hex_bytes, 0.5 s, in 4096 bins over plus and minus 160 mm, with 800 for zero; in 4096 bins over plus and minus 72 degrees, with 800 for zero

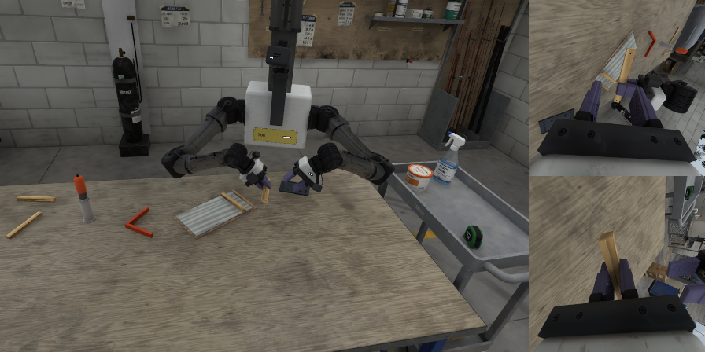R 56 755 1106, 70 71 -5, 71 -70 -5, 13. L 146 694 1044, -69 72 4, -72 -70 3, 46. Base. Camera 969, 4 54 84, 100 -6 0

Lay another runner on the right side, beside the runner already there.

7F481D8EF7F97FD7F7FFF81D8029937E87FA81780D800800800
